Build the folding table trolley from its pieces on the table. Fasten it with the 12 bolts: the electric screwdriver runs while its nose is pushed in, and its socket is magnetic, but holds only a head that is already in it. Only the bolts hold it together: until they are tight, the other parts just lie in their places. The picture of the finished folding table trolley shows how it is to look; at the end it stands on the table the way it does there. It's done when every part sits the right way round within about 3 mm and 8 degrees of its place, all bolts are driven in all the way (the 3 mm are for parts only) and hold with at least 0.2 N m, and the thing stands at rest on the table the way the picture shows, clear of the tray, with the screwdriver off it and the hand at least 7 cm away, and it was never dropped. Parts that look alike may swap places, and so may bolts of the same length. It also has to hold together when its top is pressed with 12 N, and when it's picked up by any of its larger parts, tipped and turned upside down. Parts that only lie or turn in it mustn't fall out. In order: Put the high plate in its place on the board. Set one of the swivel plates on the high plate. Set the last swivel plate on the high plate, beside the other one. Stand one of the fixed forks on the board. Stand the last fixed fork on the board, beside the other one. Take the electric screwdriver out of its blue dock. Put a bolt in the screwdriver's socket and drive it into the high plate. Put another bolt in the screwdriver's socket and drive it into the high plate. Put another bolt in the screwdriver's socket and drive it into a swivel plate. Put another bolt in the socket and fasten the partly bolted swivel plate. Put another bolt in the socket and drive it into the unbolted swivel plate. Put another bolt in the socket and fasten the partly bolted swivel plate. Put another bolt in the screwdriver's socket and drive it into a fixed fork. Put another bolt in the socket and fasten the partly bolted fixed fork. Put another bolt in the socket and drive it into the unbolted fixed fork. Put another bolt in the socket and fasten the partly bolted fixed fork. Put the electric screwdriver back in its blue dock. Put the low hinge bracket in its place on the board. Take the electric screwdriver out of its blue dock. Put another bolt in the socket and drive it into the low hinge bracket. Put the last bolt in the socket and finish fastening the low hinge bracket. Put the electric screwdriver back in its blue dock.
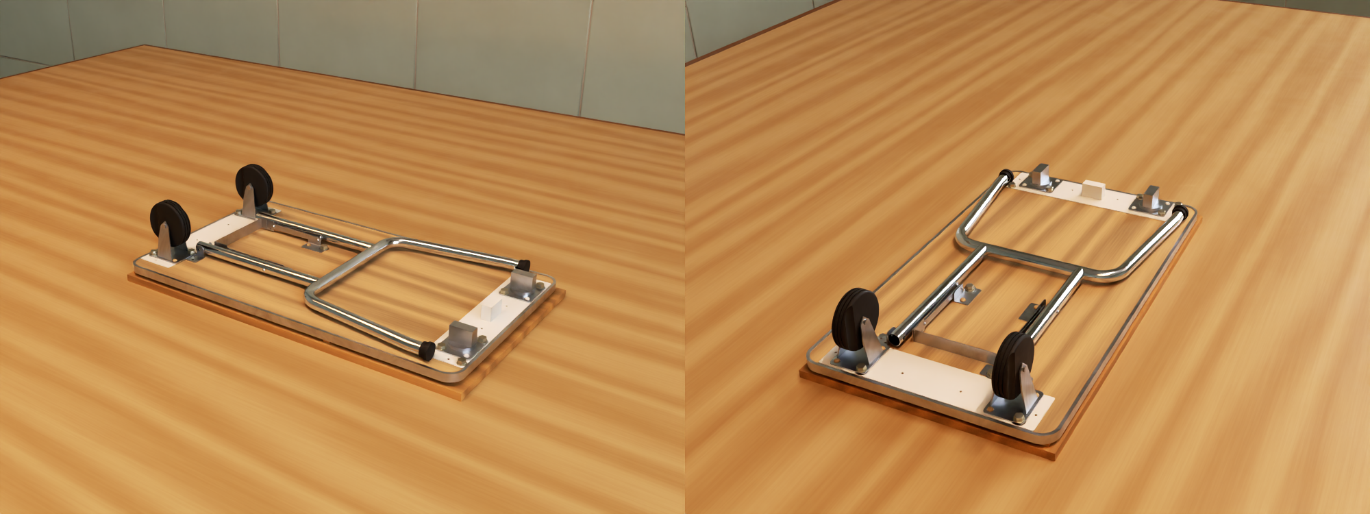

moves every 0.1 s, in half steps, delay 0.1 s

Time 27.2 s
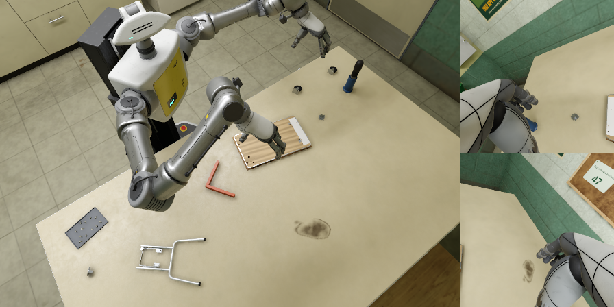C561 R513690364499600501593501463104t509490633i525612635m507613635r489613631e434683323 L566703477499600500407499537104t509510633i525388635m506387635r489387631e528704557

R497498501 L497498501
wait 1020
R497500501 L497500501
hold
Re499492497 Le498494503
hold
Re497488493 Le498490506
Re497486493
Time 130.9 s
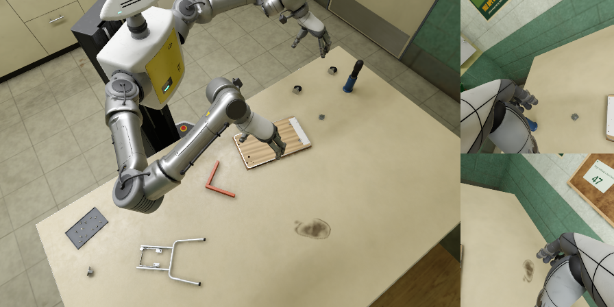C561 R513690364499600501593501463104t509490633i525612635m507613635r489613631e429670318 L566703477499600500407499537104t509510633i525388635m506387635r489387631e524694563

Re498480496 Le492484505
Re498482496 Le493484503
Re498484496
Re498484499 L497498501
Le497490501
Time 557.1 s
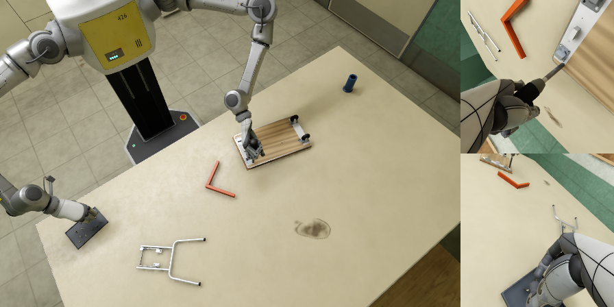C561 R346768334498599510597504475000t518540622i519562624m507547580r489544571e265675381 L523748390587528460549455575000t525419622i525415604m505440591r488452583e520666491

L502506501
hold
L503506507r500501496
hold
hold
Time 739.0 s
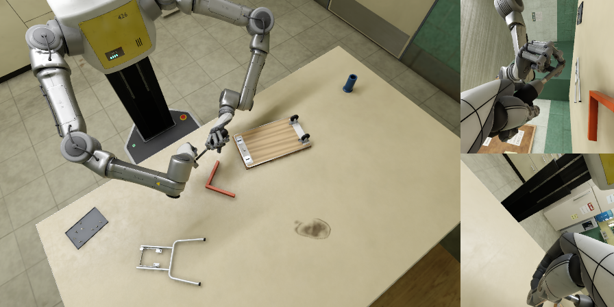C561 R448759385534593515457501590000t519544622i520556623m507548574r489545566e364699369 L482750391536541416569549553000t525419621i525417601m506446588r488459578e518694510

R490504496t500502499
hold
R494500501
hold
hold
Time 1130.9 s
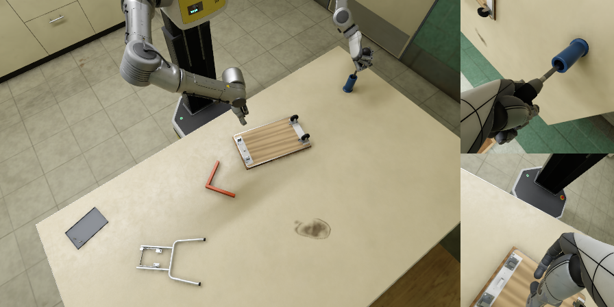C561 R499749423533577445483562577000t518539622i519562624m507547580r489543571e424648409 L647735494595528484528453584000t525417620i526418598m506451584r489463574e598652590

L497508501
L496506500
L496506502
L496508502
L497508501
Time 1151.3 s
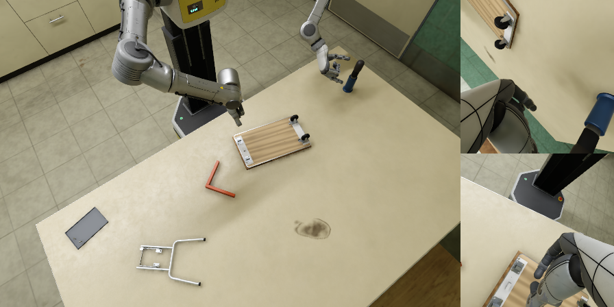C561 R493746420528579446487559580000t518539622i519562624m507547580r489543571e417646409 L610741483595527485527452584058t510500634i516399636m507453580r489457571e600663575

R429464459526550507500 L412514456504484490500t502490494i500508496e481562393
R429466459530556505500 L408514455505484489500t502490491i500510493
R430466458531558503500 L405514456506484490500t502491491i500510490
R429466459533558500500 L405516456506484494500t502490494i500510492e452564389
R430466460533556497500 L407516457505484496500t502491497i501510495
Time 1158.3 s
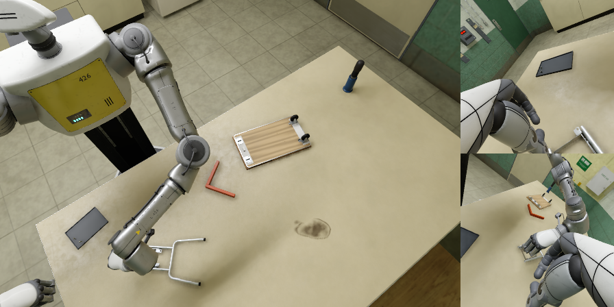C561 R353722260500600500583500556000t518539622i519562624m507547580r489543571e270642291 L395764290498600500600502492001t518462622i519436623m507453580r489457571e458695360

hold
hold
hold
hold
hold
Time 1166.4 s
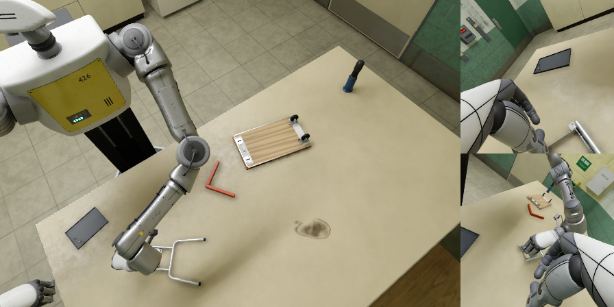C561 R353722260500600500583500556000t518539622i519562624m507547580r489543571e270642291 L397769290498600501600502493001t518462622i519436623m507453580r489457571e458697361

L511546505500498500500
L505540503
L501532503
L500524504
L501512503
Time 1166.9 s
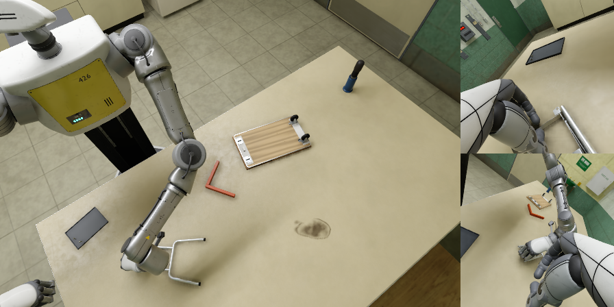C561 R353722260500600500583500556000t518539622i519562624m507547580r489543571e270642291 L399781291498600501600502493001t518462622i519436623m507453580r489457571e454703363

L501504503
Li500499501
Lt500500501
hold
Lt500497499i500503499m500500497r500500498
Lt500492498i501508497r500500497
Lt501486494i502514493m500500496r500500497
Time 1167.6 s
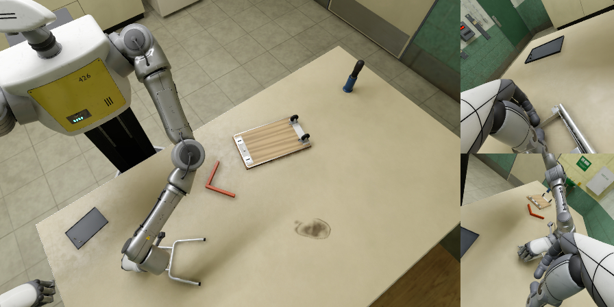C561 R353722260500600500583500556000t518539622i519562624m507547580r489543571e270642291 L399782291498600501600502494001t518462622i519437623m507453580r489457571e453704363

Lt502481492i504518490m500500496r500500497
Lt501484493r500500497
Lt501484493i503515492m500500497r500500497
Lt501483493m500500497r500500497
Lt501483492i503516491m500500497r500499497
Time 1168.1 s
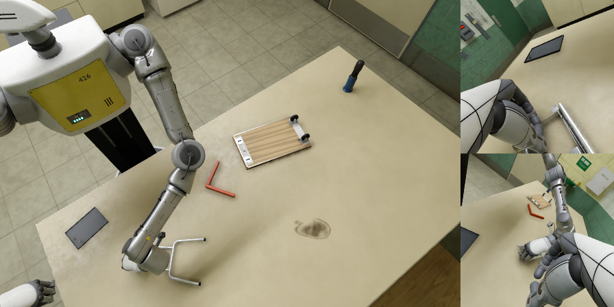C561 R353722260500600500583500556000t518539622i519562624m507547580r489543571e270642291 L399782291498600501600502494000t519455620i520443621m507453574r489457566e453704363

Lt501482492m500500497r500499497
Lt501482492m500500497
Lt502482492i503516490m500499497r500499498
Lt502482492
Lt502482491m500499499r500499499
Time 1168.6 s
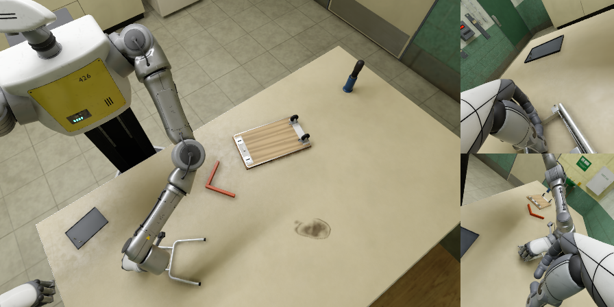C561 R353722260500600500583500556000t518539622i519562624m507547580r489543571e270642291 L399782291498600501600502494000t519455621i520444622m507453569r489455562e453704363

Lt502482491m500499499r499498499
Lt502482491
Lt502482491
Lt502482491
Lt502482491
Lt502482491
Lt502482491
Lt502482491
Lt502482491
Lt502482491
Lt502482491
Lt502482491
Lt502482491
Lt502482491
Lt502482491
Lt502482491
Lt502482491
Lt502482491
Lt502482491
Lt502482491
Lt502482491
Lt502482491
Lt502482491
Lt502482491
Lt502482491
Lt502482491
Lt502482491
Lt502482491
Lt502482491
Lt502482491
L501494503498500503500t502482491
L501484503499500509500t502482491
L503472502501500513500t502482491
L506460502503500518500t502482491
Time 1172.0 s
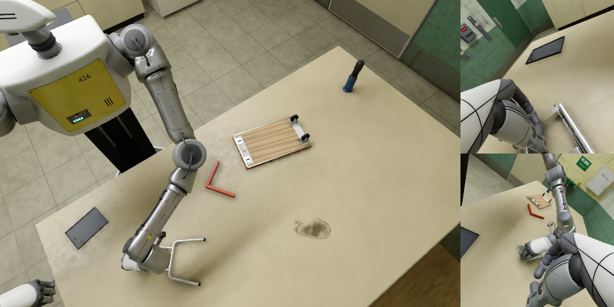C561 R353722260500600500583500556000t518539622i519562624m507547580r489543571e270642291 L399781291495600500600505494000t519455621i520444622m507451567r488453560e454704363

L510448499501500524500t502482491e513490499
L514442493501496529500t502482491
L519440486502492530500t502482491
L520442480502488530500t502482491
L521446475501486529500t502482491
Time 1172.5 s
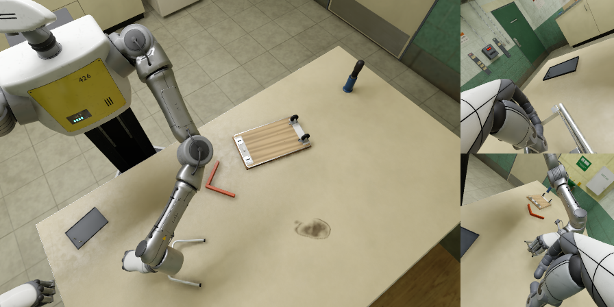C561 R353722260500600500583500556000t518539622i519562624m507547580r489543571e270642291 L401767288474596501596527497000t519455621i520444622m507451567r488453560e459702365

L524452473499484528500t502482491
L530456472497482527500t502482491
L533458471497480524500t502482491
L536460473497480524500t502482491e502492497
L539462473497480524500t502482491
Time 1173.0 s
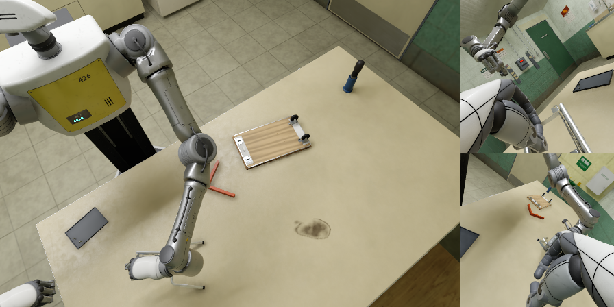C561 R353722260500600500583500556000t518539622i519562624m507547580r489543571e270642291 L407754279451587494586549511000t519455621i520444622m507451567r488453560e461702366

L541462474495478523500t502482491
L539462480493478522500t502482491
L541462484493478522500t502482491
L541464488492478521500t502482491
L543468492492478521500t502482491
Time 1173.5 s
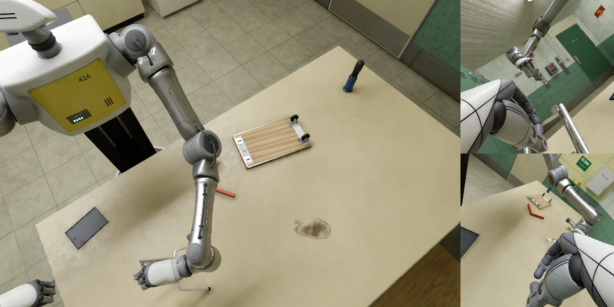C561 R353722260500600500583500556000t518539622i519562624m507547580r489543571e270642291 L418743271436574479570567525000t519455621i520444622m507451567r488453560e465703369

L545470493489478521500t502482491
L545472496489478521500t502482491e514518523
L545474500489478521500t502482491
L546472506487478520500t502482491
L549472512485478519500t502482491
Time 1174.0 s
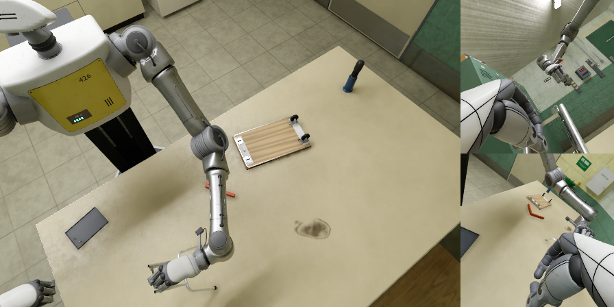C561 R353722260500600500583500556000t518539622i519562624m507547580r489543571e270643291 L430735268430559459550581531000t519455621i520444622m507451567r488453560e470709378

L548474518484480521500t502482491
L547478523484482521500t502482491
L547482527483482520500t502482491e497530534
L546484532480484520500t502482491
L547484537479488522500t502483491
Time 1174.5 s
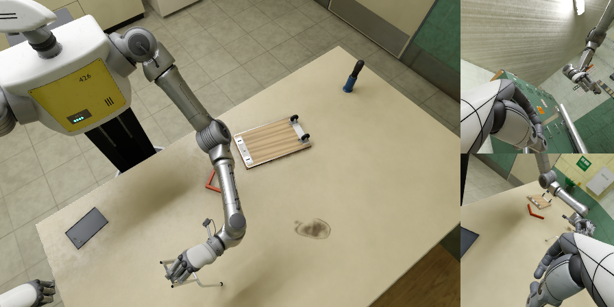C561 R353722260500600500583500556000t518539622i519562624m507547580r489543571e270642291 L443728271431539439529592526000t519455621i520444622m507451567r488453560e473718390

L542488541480490520500t502483491e477536521
L537488538482494517500t502483491
L527480532487498513500t502483491e483520508
L517470522493500507500t502483491e485514505
L505464510t502483491
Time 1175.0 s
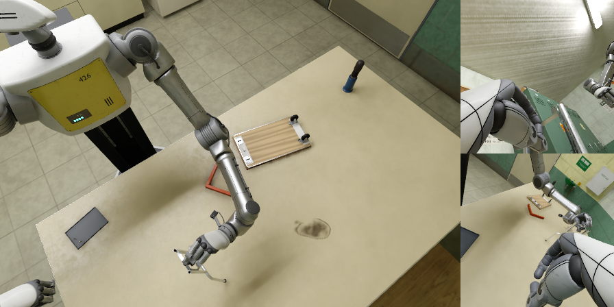C561 R353722260500600500583500556000t518539622i519562624m507547580r489543571e270643291 L454722280431517429512599513000t519455621i520444622m507451567r488453560e469726397

L501462506t502483491
L500466504499500502500t502483491
L501474506t502483491
Lt502483491
Lt502483491
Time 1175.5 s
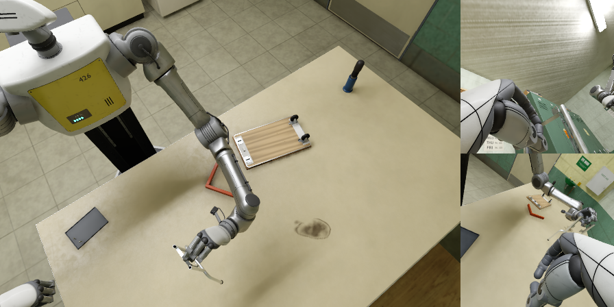C561 R353722260500600500583500556000t518539622i519562624m507547580r489543571e270642291 L455714281431515429510599512000t519455621i520444622m507451567r488453560e469727399

Lt501483491
Lt501483491
Lt501483491
Lt501483491
Lt501483491
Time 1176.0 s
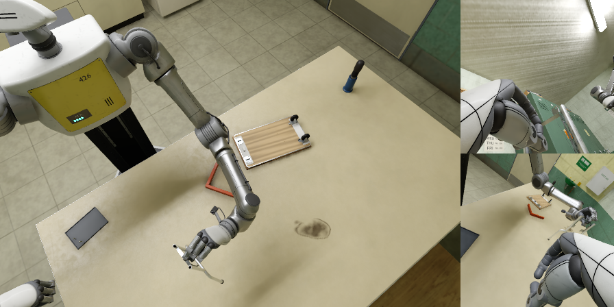C561 R353722260500600500583500556000t518539622i519562624m507547580r489543571e270642291 L455714281431515429510599511000t519455621i520444622m507451567r488453560e469727399

Lt501483491
Lt501483491
Lt501483491
Lt501483491
Lt501483491
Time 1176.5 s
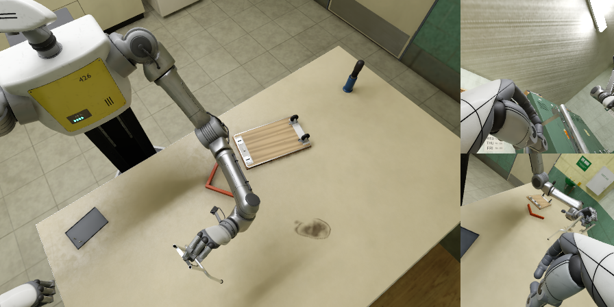C561 R353722260500600500583500556000t518539622i519562624m507547580r489543571e270642291 L455714281431515429510599511000t519455621i520444622m507451567r488453560e469727399

Lt501483491
Lt501483491
Lt501483491
Lt501483491
Lt501483491
Lt501483491
Lt501483491
Lt501483491
Lt501483491
Lt501483491
Lt501483491
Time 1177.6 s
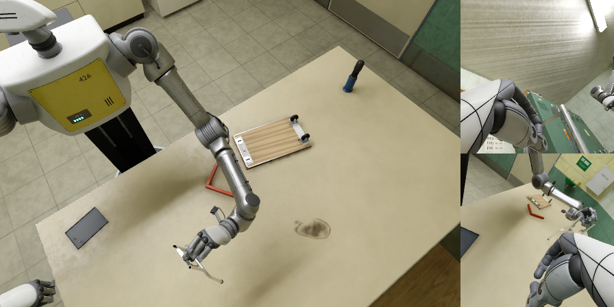C561 R353722260500600500583500556000t518539622i519562624m507547580r489543571e270642291 L455714281431515429510599511000t519455621i520444622m507451567r488453560e469727399

Lt501483491
Lt501483491
Lt501483491
Lt501483491
Lt501483491
Lt501483491i504517489
Lt501483491
Lt501483491
Lt501483491
Lt501483491
Lt501483491
Lt501483491
Lt501483491
Lt501483491
Lt501483491
Lt501483491
Lt501483491
Lt501483491
Lt501483491
Lt501483491
Lt501483491
Lt501483492
Lt501483492
Lt501483492
Lt501483491
Lt501483491
Lt501483491
Lt501483492
Lt501483492
Lt501483492
Lt501483491
Lt501483491
Lt501483492
Lt501483492
Lt501483492
Lt501483492
Lt501483492
Lt501483492
Lt501483492
Lt501483492
Lt501483492
Lt501483492
Lt501483492
Lt501483492
Lt501483492
Lt501483492
Lt501483492
R504496505t500498500i500502500 L500494504t501483492
R520492513498498499500t499497500i499504500 L498478503500502500500t501483492
R539488520493492496500 L498464506501504503500t501483492
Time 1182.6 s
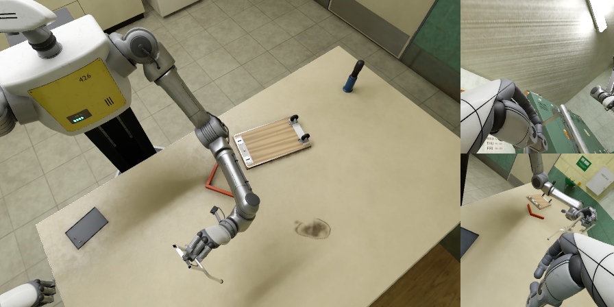C561 R353722260500600500583500556000t518538622i519563624m507547580r489543571e270642291 L455713281431515429510599511000t519455621i520444622m507451567r488453560e469727399

R557482529481478488500 L495466516499512509500t501483492
R568480534470466483500 L489474524499518513500t501483492
R567480536464458479500 L486480529500518514500t501483492e487506491
R562480533463454476500 L485488531500516512500t501483492e477514495
R558480532463452476500 L485492531500516512500t501483492
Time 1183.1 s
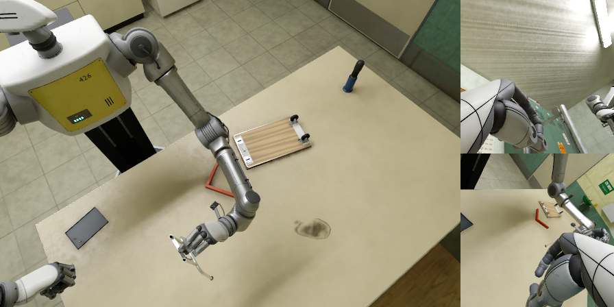C561 R370718267516596479564506576004t517536622i518566624m507547580r489543571e274642289 L452706286421508439502599511000t519455621i520444622m507451567r488453560e469727399

R554482530461452475500 L486492526500514512500t501483492
R553484529461452475500 L489492524500510507500t501483492
R551484528461452475500 L489492524500506504500t501483492
R549486527461454475500 L492492516t501483492
R549488527463454476500 L497496508499502502500t501483492
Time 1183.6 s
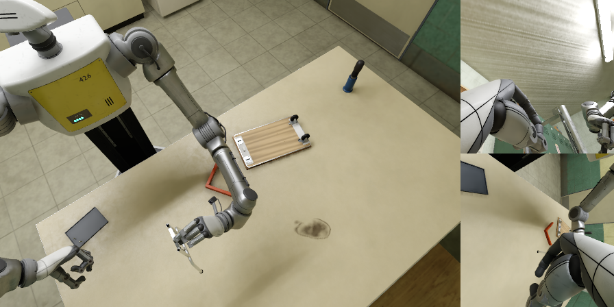C561 R386713274551577461528527592004t517536622i518566624m507547580r489543571e276644287 L449704293416503446496599511000t519455621i520444622m507451567r488453560e466730402

R549488524463452476500 Lt501483492
R549490520461454475500 Lt501483492
R549490520461454475500 Lt501483492
R548488521460452477500e524524489 Lt501483492
R546488520460452477500 Lt501483492e502496494
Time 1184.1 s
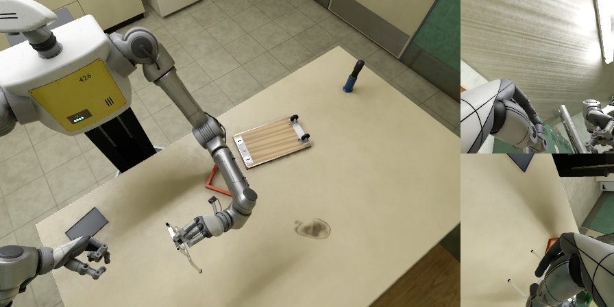C561 R400710279582548468498557582004t517536622i518566624m507547580r489543571e280651285 L449704293415502447496599511000t519455621i520444622m507451567r488453560e466731402

R546488520463454476500e524536489 Lt501483492
R548488518461454475500 Lt501483492e497486493
R549494517461454475500 Lt501483492
R550488515461454475500 Lt501483492
R548496518460454477500 Lt501483492
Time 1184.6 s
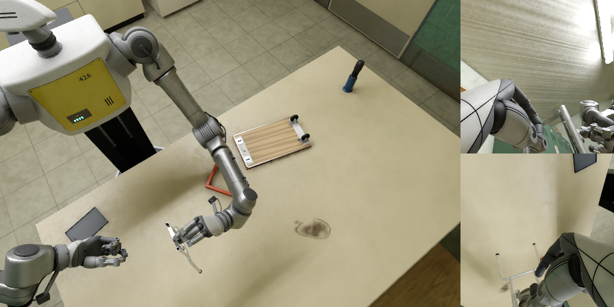C561 R414707284598521497484584551004t517536622i518566624m507547580r489543571e287658282 L449704293415502447496599511000t519455621i520444622m507451567r488453560e466730402

R551490516460454477500 Lt501483492
R553488517463454476500 Lt501483492
R554490520463456476500 Lt501483492
R551492521466460478500 Lt501483492
R550494522473468483500 Lt501483492
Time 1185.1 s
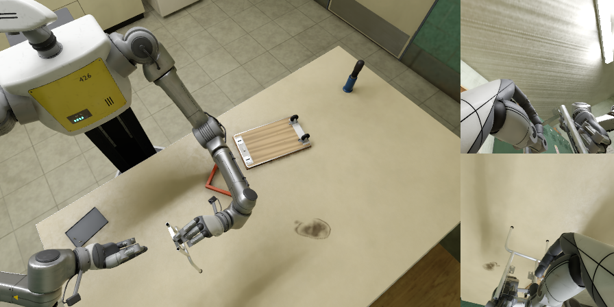C561 R429704289593505535490599511004t517536622i518566624m507547580r489543571e298669280 L449704293415502447496599511000t519455621i520444622m507451567r488453560e466731402

R549496527481478488500 Lt501483492
R547498527490490494500 Lt501483492
R542502524 Lt501483492
R534500522 Lt501483492
R524500518 Lt501483492
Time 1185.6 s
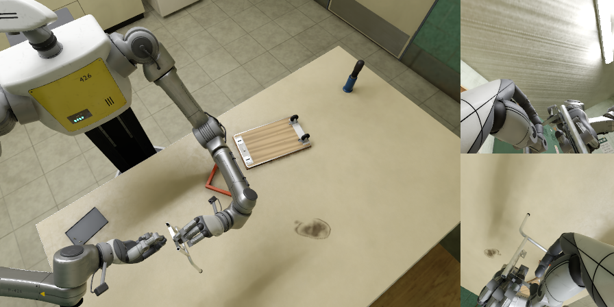C561 R441704295588503548497600499004t517536622i518566624m507547580r489543571e312674278 L449704293415502447496599511000t519455621i520444622m507451567r488453560e466731402

R512500510 Lt501483492
Lt501483492
Lt501483492
Lt501483492
Lt501483492
Lt501483492
Lt501483492
Lt501483492
Lt501483492
Lt501483492
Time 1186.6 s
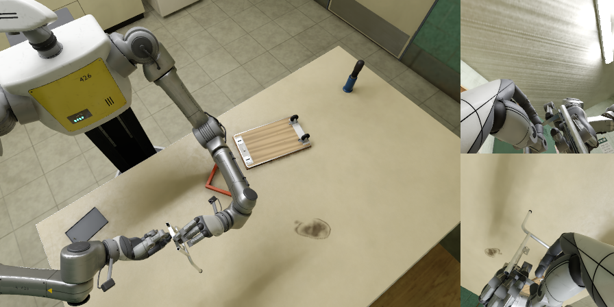C561 R444704296588503547497600499004t517536622i518566624m507547580r489543571e315674278 L449704293415502447496599511000t519455621i520444622m507451567r488453560e466731402

Lt501483492
Lt501483492
Lt501483492
Lt501483492
Lt501483492
Lt501483492
Lt501483492
Lt501483492
Lt501483492
Lt501483492
Lt501483492
Lt501483492
Lt501483492
Lt501483492
Lt501483492
Lt501483492
Lt501483492
Lt501483492
Lt501483492
Lt501483492
Lt501483492
Lt501483492
Lt501483492
Lt501483492
Lt501483492
Lt501483492
Lt501483492
Lt501483492
Lt501483492
Lt501483492
Lt501483492
Lt501483492
Lt501483492
Lt501483492
Lt501483492
Lt501483492
Lt501483492
Lt501483492
Lt501483492
Lt501483492
Lt501483492
Lt501483492
Lt501483492
Lt501483492
Lt501483492
Lt501483492
Lt501483492
Lt501483492
Lt501483492
Lt501483492
Lt501483492
Lt501483492
Lt501483492
Lt501483492
Lt501483492
Lt501483492
Lt501483492
R501498503498498499500 Lt501483492
R504500505499498494500 Lt501483492
R507500507498500492500 Lt501483492
R509500508 Lt501483492
R509500508 Lt501483492
R506500509 Lt501483492
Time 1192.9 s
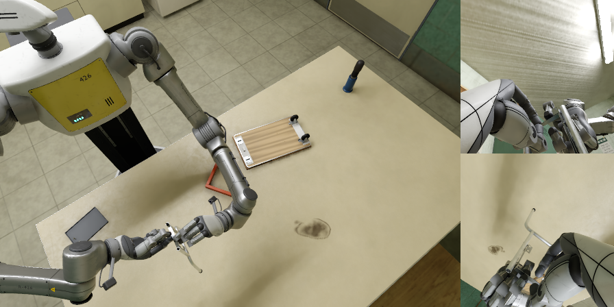C561 R445705297588500548501600497004t517536622i518566624m507547580r489543571e316676279 L449704293415502447496599511000t519455621i520444622m507451567r488453560e466731402

R503500507 Lt501483492
Lt501483492
R501498503 Lt501483492
Lt501483492
Lt501483492
Lt501483492
Lt501483492
Lt501483492
Lt501483492
Lt501483492
Lt501483492
Lt501483492
Lt501483492
Lt501483492
Lt501483492
Lt501483492
Lt501483492
Lt501483492
Lt501483492
Lt501483492
Lt501483492
Lt501483492
Lt501483492
Lt501483492
Lt501483492
Lt501483492
Lt501483492
Lt501483492
Lt501483492
Lt501483492
Lt501483492
Lt501483492
Lt501483492
Lt501483492
Lt501483492
Lt501483492
Lt501483492
Lt501483492
Lt501483492
Lt501483492
Lt501483492
Lt501483492
Lt501483492
Lt501483492
Lt501483492
Lt501483492
Lt501483492
Lt501483492
Lt501483492
Lt501483492
Lt501483492
Lt501483492
Lt501483492
Lt501483492
Lt501483492
Lt501483492
Lt501483492
Lt501483492
Lt501483492
Lt501483492
Lt501483492
Lt501483492
Lt501483492
Lt501483492
Rt500503500i500497500 Lt501483492
Rt501505500i501495500 Lt501483492
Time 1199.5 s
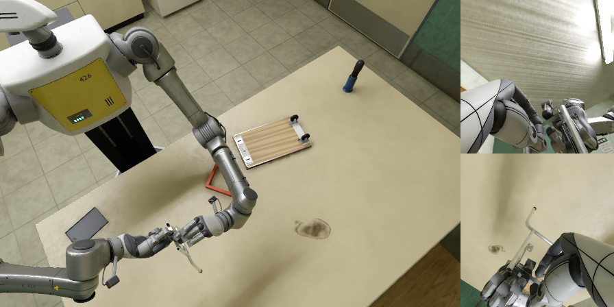C561 R446705298588500548501600497004t517536622i518566624m507547580r489543571e317676279 L449704293415502447496599511000t519455621i520444622m507451567r488453560e466731402

Rt501505500 Lt501483492
Rt501505500i501495500 Lt501483492
Rt501505500i500495500 Lt501483492
Rt501505500i500495500 Lt501483492
Rt500502499i500499499 Lt501483492
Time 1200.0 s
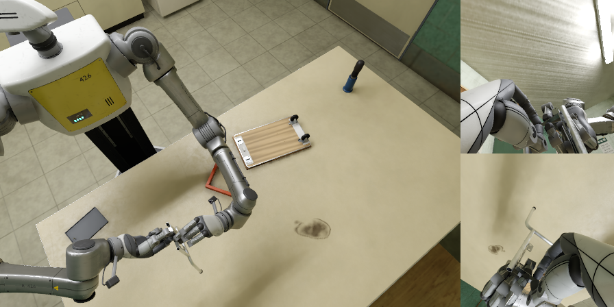C561 R446705298588500548501600497000t518543623i519558624m507547580r489543571e317676279 L449704293415502447496599511000t519455621i520444622m507451567r488453560e466731402

Rt501508496i502493495m500500498r500500498 Lt501483492
Rt501516492i503485490m500500497r500500497 Lt501483492
Rt502520490i504481488m500500496r500500497 Lt501483492
Rt502519490m500500497r500500497 Lt501483491
Rt502520490m500500497r500500497 Lt501483491
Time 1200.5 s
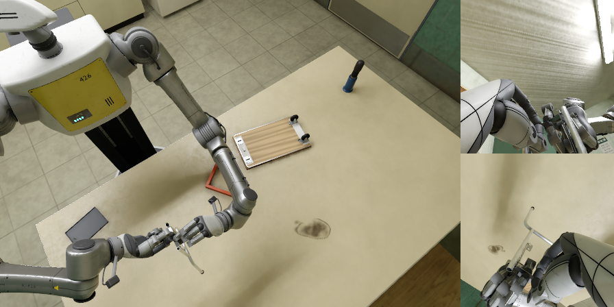C561 R446705298588500548501600497000t519546621i520556622m507547576r489543568e317676279 L449704293415502447496599511000t519455621i520444622m507451567r488453560e466731402

Rt502520490m500500497r500500497 Lt501483491
Rt502520491m500500497r500501497 Lt501483492
Rt502520491m500500497r500501497 Lt501482492
Rt502520491m500500497r500501497 Lt501483492
Rt502520490m500500497r500501497 Lt501483491
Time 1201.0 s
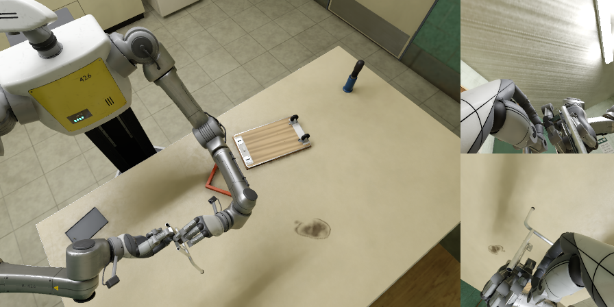C561 R446705298588500548501600497000t519546622i520556623m507547572r489544564e317676279 L449704293415502447496599511000t519455621i520444622m507451567r488453560e466731402

Rt502520490m500501497 Lt501483491
Rt502519490r500501498 Lt501482491
Rt502519490r500502499 Lt501482491
Rt502519490m500501499 Lt501482491
Rt502520490 Lt501482491
Rt502520490 Lt501482491
Rt502519490 Lt501482491
Rt502519490 Lt501482491
Rt502519490 Lt501482491
Rt502520490 Lt501482491
Rt502520490 Lt501482491
Rt502519490 Lt501482491
Rt502519490 Lt501482491
Rt502520490 Lt501482491
Rt502520490 Lt501482491
Rt502520490 Lt501482491
Rt502519490 Lt501482491
Rt502519490 Lt501482491
Rt502520490 Lt501482491
Rt502520490 Lt501482491
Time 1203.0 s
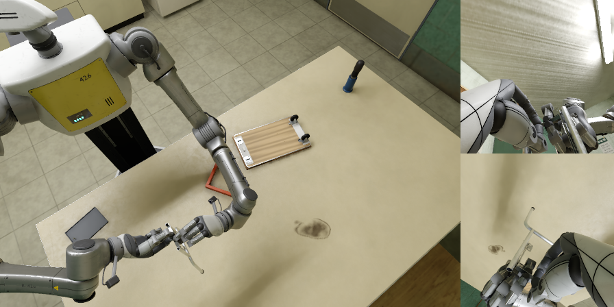C561 R446705298588500548501600497000t519546621i520556623m507549568r489547560e317676279 L449704293415502447496599511000t519455621i520444622m507451567r488453560e466731402

Rt502520490 Lt501482491
Rt502519490 Lt501482491
Rt502519490 Lt501482491
Rt502520490 Lt501482491
Rt502520490 Lt501482491
Rt502520490 Lt501482491
Rt502520490 Lt501482491
Rt502520490 Lt501482491
Rt502520490 Lt501482491
Rt502520490 Lt501482491
Rt502520490 Lt501482491
Rt502520490 Lt501482491
Rt502520490 Lt501482491
Rt502520490 Lt501482491
Rt502520490 Lt501482491
Rt502520490 Lt501482491
Rt502520490 Lt501482491
Rt502520490 Lt501482491
Rt502520490 Lt501482491
Rt502520490 Lt501482491
Rt502520490 Lt501482491
Rt502520490 Lt501482491
Rt502520490 Lt501482491
Rt502520490 Lt501482491
Rt502520490 Lt501482491
Rt502520490 Lt501482491
Rt502520490 Lt501482491
Rt502520490 Lt501482491
Rt502520490 Lt501482491
Rt502520490 Lt501482491
Rt502520490 Lt501482491
Rt502520490 Lt501482491
Rt502520490 Lt501482491
Rt502520490 Lt501482491
Rt502520490 Lt501482491
Rt502520490 Lt501482491
Rt502520490 Lt501482491
Rt502520490 Lt500490496i502510495
Rt502520490 Lt500499500i500501500
Rt502520490 Lt500501500i500499500
Rt502520490
Rt502520490 Lt500500499i500499499
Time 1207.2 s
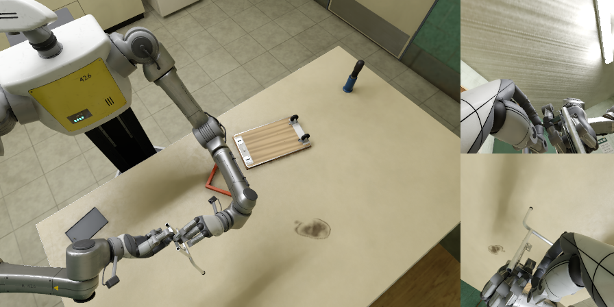C561 R446705298588500548501600497000t519546621i520556623m507549568r489547560e317676279 L449704293415502447496599511000t518457622i520443622m507451567r488453560e466731402

Rt502520490 Lt500501500i500499500
Rt502520490 Lt499504500i499495500
Rt502520490 Lt499507500i499493501m500501505r500502505
Rt502519490 Lt499507500i499493501m500502508r501503507
Rt502519490 Lt499504500m500502508r501503507
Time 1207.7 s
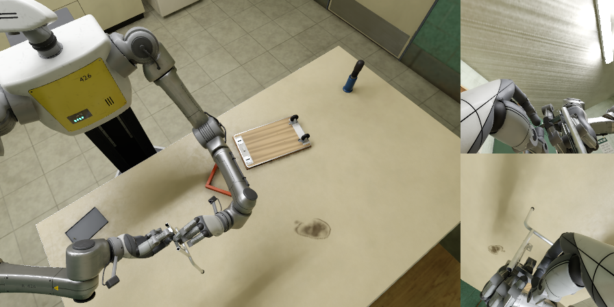C561 R446705298588500548501600497000t519546621i520556623m507549568r489547560e317676279 L449704293415502447496599511000t518461622i519438622m507452568r488454561e466731402

Rt502519490 Lt500501501m499500507r500501506
Rt502519490 Li500499501m499499505
Rt502519490 L502498504m500500502r500500503
Rt502519490 L509498508m500500502
Rt501519490 L516496512
